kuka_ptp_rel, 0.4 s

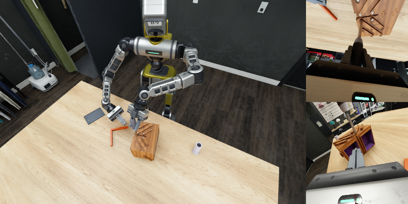R joints 20 35 -31 86 -64 38 -69, 524 -109 131, 49 85 -17, 83 -52 -19, 2. L joints 101 16 -102 78 -102 58 -133, 605 6 268, 52 -20 -83, 36 93 0, 29. Torso joints 427. Base. Camera 969 240 1000, -60 -18 -78, -25 97 -3

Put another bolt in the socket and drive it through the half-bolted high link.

R: PTP_REL {A1 1.40, A2 -2.55, A3 1.39, A4 1.85, A5 -0.67, A6 -0.21, A7 -7.26}
R: GRIP(0.0)
L: GRIP(19.5)
